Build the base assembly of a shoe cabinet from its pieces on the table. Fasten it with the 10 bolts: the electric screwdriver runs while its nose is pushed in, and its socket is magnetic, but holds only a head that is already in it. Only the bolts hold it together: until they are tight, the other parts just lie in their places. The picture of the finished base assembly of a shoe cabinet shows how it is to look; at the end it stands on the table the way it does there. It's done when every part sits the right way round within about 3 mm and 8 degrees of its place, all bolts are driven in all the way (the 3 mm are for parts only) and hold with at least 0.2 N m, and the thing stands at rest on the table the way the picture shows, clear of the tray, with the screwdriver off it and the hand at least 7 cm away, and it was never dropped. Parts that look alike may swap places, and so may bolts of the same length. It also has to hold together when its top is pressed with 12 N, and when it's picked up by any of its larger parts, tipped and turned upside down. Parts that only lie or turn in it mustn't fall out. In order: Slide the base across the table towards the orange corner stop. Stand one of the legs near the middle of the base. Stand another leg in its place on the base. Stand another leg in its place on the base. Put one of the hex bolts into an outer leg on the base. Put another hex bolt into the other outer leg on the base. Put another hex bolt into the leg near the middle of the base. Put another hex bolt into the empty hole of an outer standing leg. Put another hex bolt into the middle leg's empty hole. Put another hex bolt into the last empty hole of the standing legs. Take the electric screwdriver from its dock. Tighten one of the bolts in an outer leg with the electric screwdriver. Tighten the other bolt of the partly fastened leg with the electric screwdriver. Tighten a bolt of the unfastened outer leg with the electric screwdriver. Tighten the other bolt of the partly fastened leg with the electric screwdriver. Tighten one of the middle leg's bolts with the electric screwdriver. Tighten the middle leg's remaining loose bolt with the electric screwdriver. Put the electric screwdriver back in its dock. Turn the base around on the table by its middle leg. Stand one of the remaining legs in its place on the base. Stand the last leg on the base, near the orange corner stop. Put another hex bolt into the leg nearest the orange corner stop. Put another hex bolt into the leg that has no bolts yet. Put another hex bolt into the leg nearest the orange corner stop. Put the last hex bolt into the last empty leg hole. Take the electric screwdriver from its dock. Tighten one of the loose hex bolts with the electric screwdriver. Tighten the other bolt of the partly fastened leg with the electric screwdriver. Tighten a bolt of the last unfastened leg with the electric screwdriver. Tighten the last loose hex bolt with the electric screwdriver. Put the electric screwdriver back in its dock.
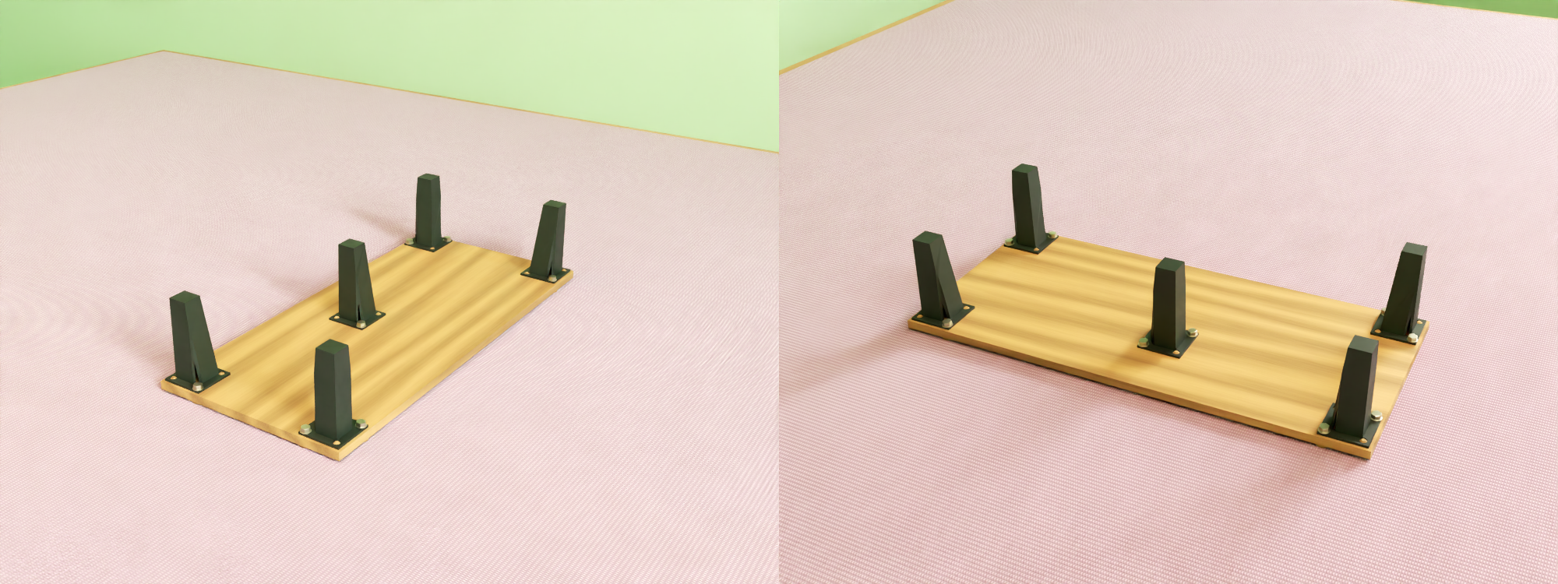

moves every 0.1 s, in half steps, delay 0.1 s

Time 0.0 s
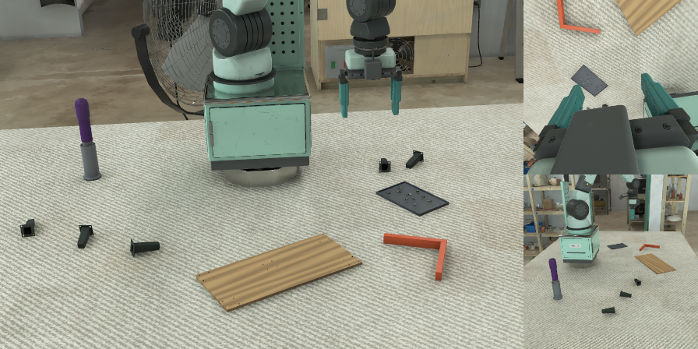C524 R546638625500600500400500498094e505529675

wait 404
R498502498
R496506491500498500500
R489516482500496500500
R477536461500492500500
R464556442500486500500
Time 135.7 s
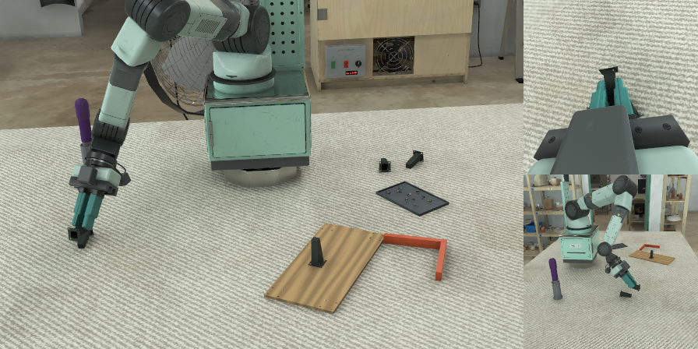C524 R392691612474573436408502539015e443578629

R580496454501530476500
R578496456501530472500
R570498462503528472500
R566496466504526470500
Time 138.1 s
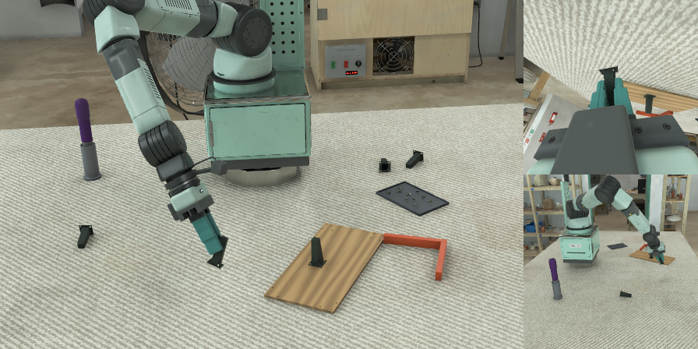C524 R467686575544583465520529594015e415581647

R553492477513514466500
R553492479513514466500
R553496479514514468500
R551506479514512470500
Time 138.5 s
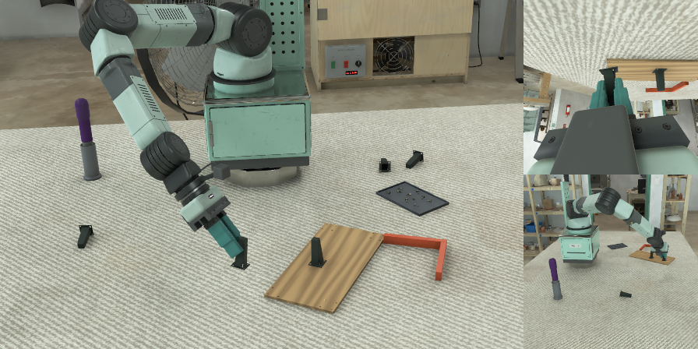C524 R478685570560573467535513593015e412593647

R546518480511510476500
R534534484505506485500
R525540488501504492500
R513532494
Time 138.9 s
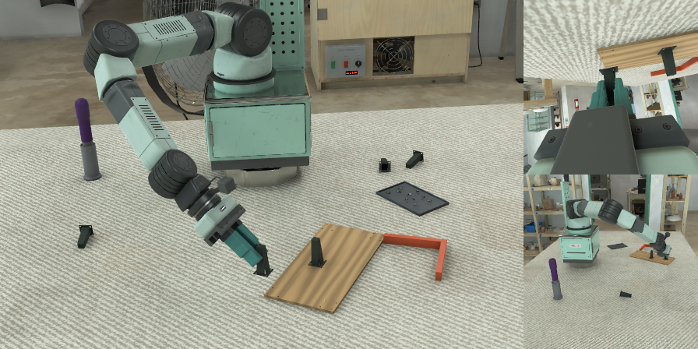C524 R487688566570564468543499590015e412605643

R504518499
hold
hold
hold
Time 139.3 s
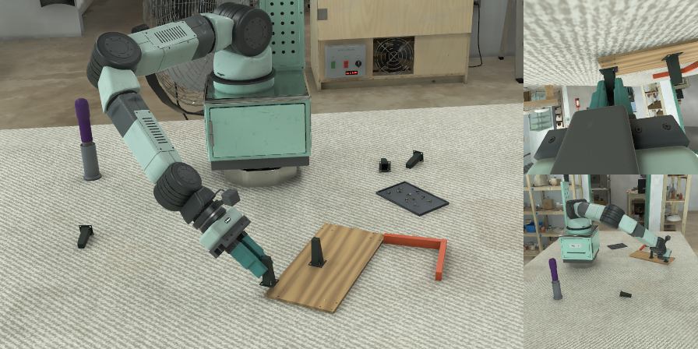C524 R489693565570563467544498590015e413609642

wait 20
R502502500
R504506499
R507510497
R507510497
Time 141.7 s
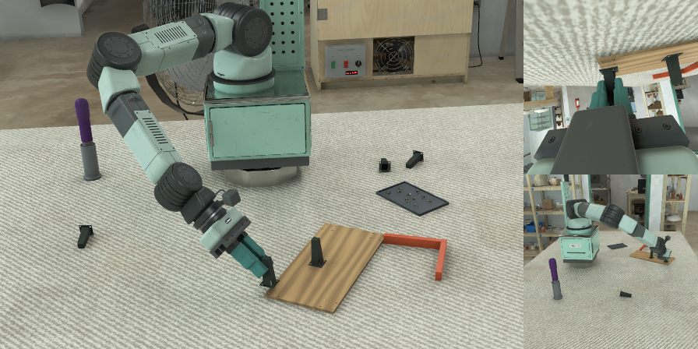C524 R489693565570563467544499590015e413610642

R507508497
R507508497
R507510495
R507510495
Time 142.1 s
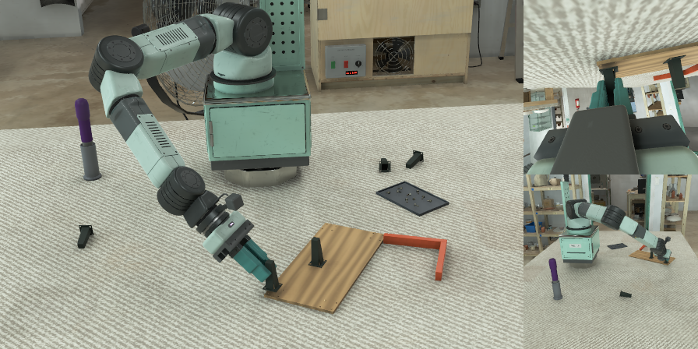C524 R491695565570563467544499590015e414611641

R507508497
R502508498
R500506500
R500506500
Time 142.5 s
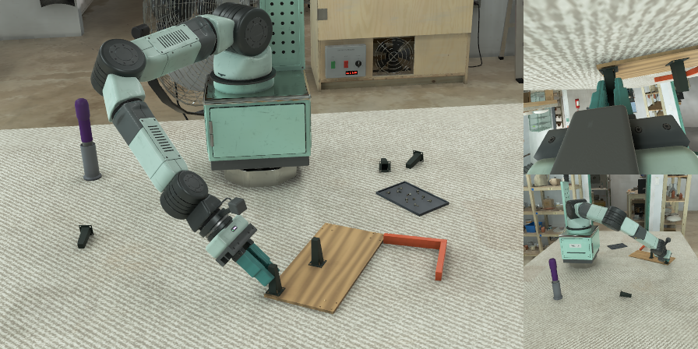C524 R492697564570563467544499590015e415613640

R500506502
hold
hold
hold
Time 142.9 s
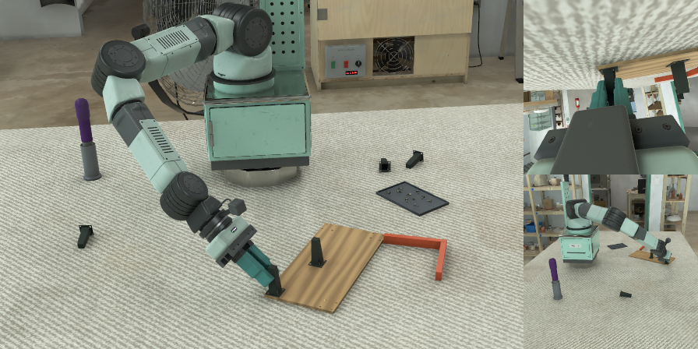C524 R492697564570563467544499590015e415613640

hold
hold
R500506500502500500527
hold
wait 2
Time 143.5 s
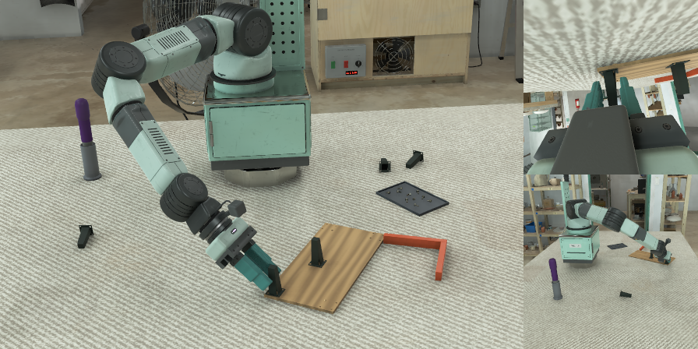C524 R492698564570563467544498590038e415614640

hold
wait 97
R500498502
R495492503
R489482504
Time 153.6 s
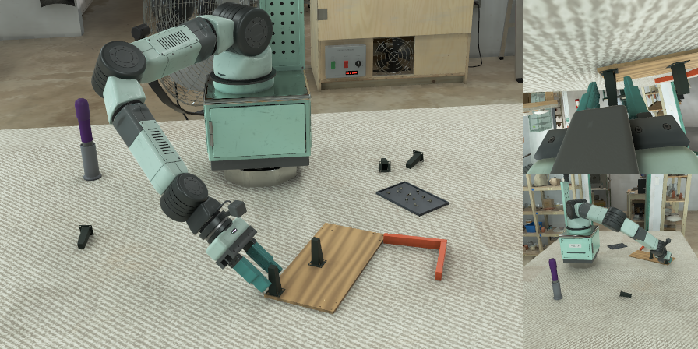C524 R492698564570563467544498590042e415614640

R478462508
R465444514502502502500
R452452519509504506500e481434523
R444472526519508510500
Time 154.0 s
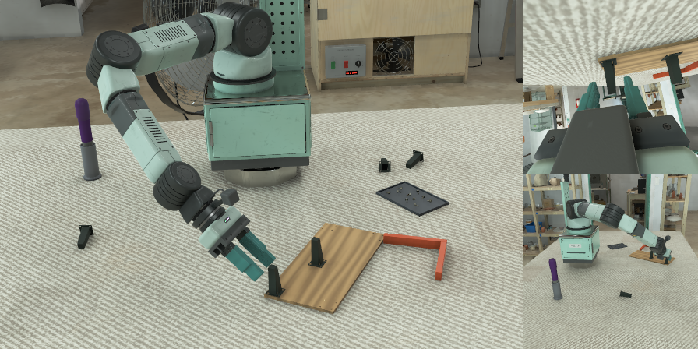C524 R488691566570564467544498590042e413607643

R434490534526512515500
R427500539531516518505
R425504541533516520500e520426502
R426504539533516520500
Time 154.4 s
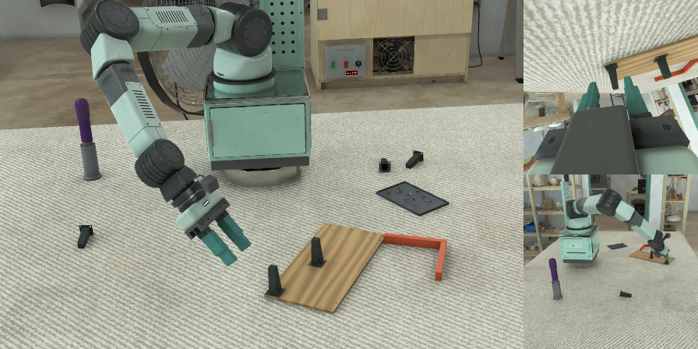C524 R475687572561575473552489585046e413591645

R426504539531516520497
R426504539533518520500
R427504539533516520500
R429502540533516520500
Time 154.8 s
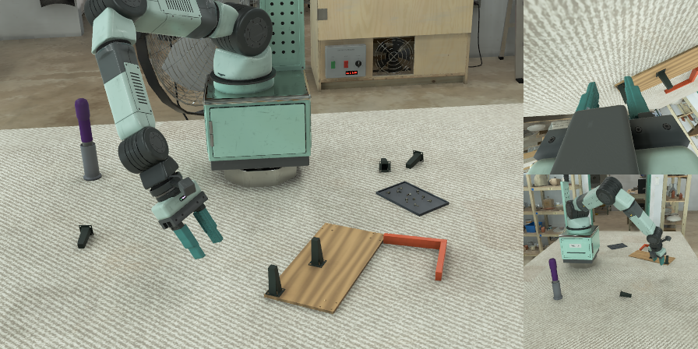C524 R460688580547587485564478574044e418579645

R431502542533516520500
R429502542533516520500e524480490
R427502539533516520500
R429502542531516520500
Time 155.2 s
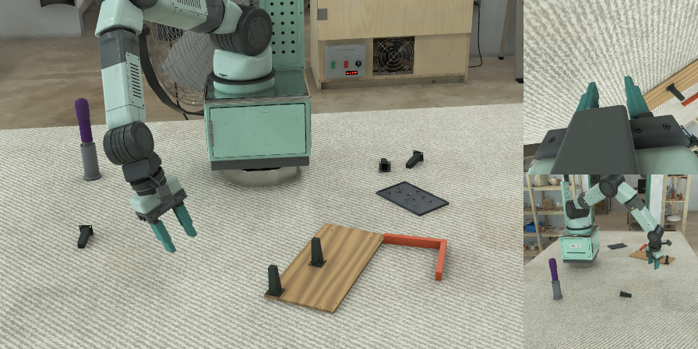C524 R445688589533594501575473560044e425573643

R433500540531516520500
R431500540533516520500
R433500540533516520500
R435500543531516518500
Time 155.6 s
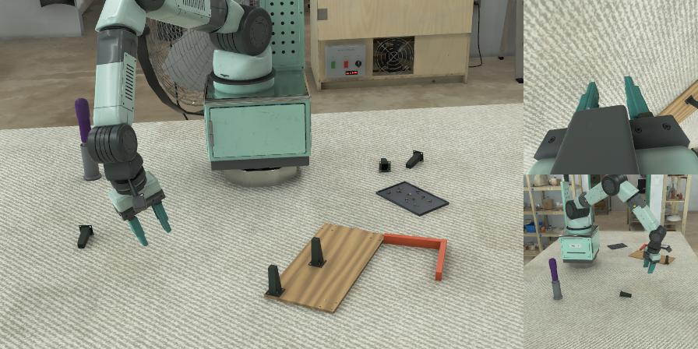C524 R431689597522596519585472544044e429572640

R433500544533518520500e505524483
R433498542533518520500
R433498540533516520500
R435498541533516520500
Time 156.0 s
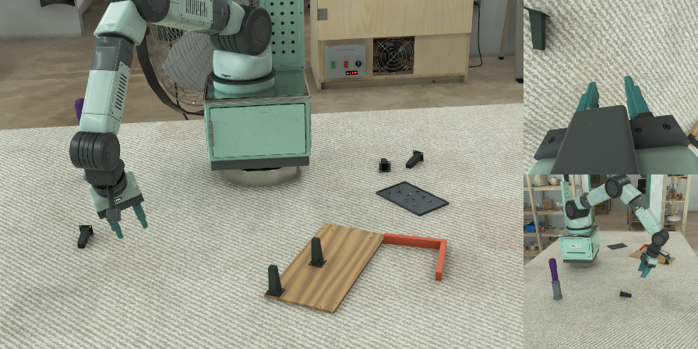C524 R417688606513591538593476527044e430576636

R436498539533516520500
R431496540533516520500
R431494540533516518500
R431494540533516518500
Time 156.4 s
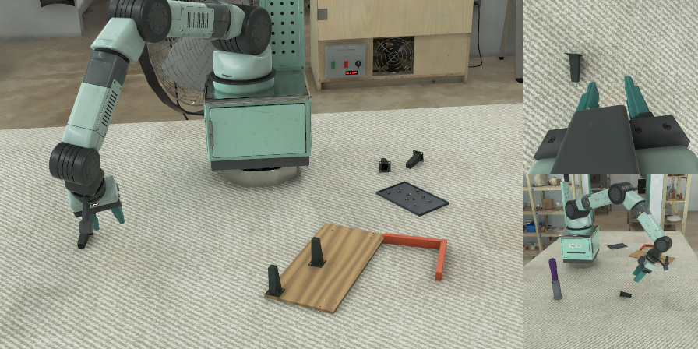C524 R404688614506582557598484511044e431585633

R436498539529516518500
R442506536527514517500
R458520527520510514500
R479536514511504508500
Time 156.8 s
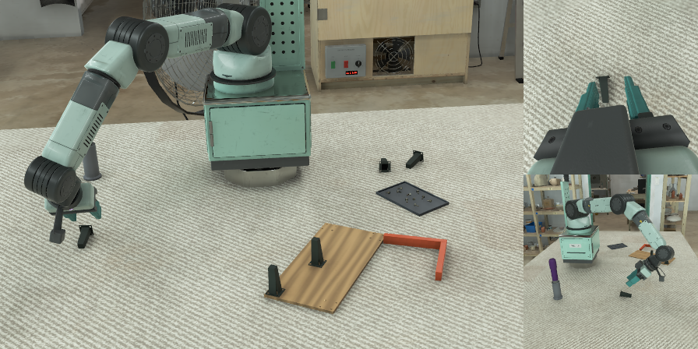C524 R391687622505568573600496498044e428599631

R493536505
R500526500502500500500e493528503
R500514500
hold
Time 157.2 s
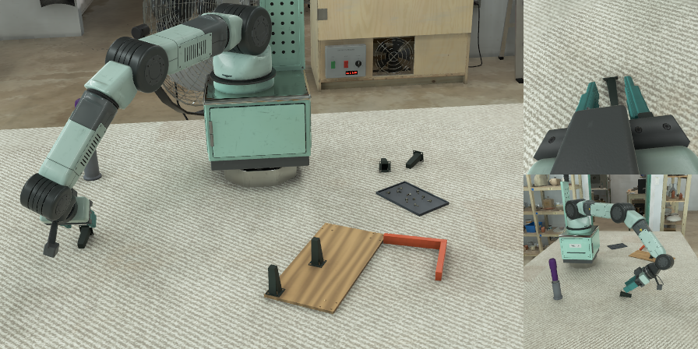C524 R388694623504565576600499496044e427608631

hold
hold
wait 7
R500506500
R498520502500498500500
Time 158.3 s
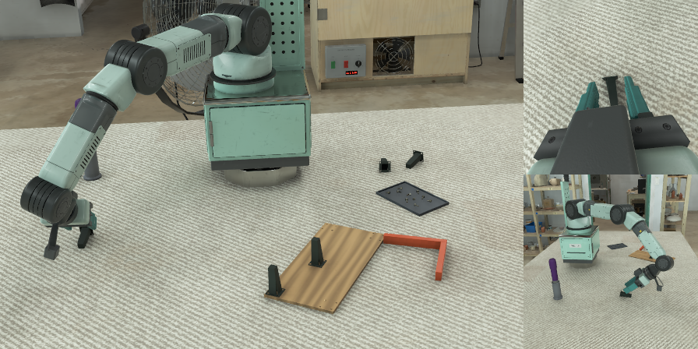C524 R388694624504564576600499496044e426609631

R496532501500498500490
R498534502
R498526500500500500486
R500518500
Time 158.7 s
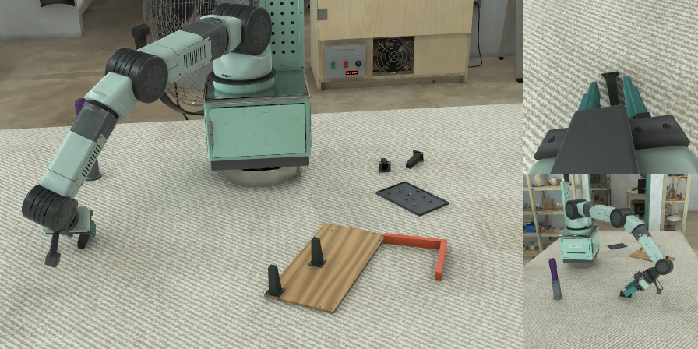C524 R387699624503564576600499497034e426614631

R500510500
R500506500
R500502500
hold
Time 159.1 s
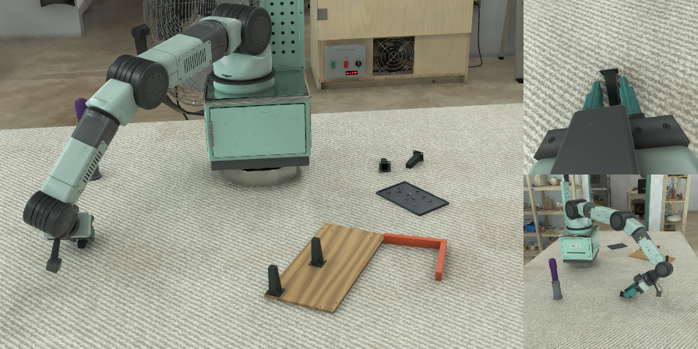C524 R387702624503564576600499497030e426617631

R500498500500500500470
hold
hold
hold
